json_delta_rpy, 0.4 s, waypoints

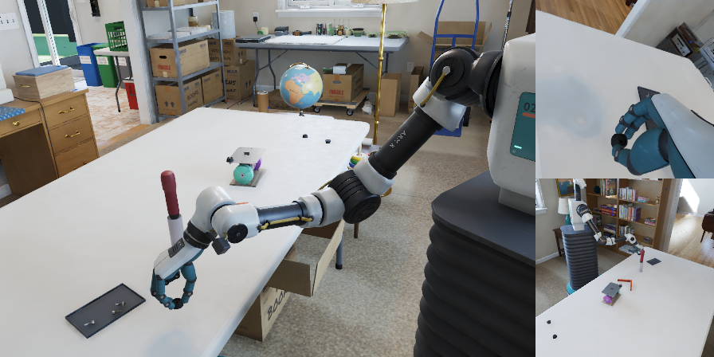R 554 -442 58, 1 -1 -100, 96 -27 2, 14, tips 16 33 124, 24 62 125, 6 63 125, -10 43 56, -22 42 51. Base. Camera 806 277 682, -52 -74 -43, -81 59 -4

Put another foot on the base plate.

{"arm": {"position": {"x": -6.1, "y": -103.0, "z": 111.4}, "rotation": {"roll": -1.8, "pitch": -2.2, "yaw": -11.3}, "grip": 0.00, "thumb": {"thumb_x": 0.0, "thumb_y": 6.2, "thumb_z": -1.6}, "index": {"index_x": -0.5, "index_y": -1.8, "index_z": -0.4}, "middle": {"middle_x": 0.5, "middle_y": -3.8, "middle_z": -1.1}, "ring": {"ring_x": -0.1, "ring_y": 0.3, "ring_z": -0.1}, "little": {"little_x": 0.6, "little_y": -0.7, "little_z": 0.2}}}
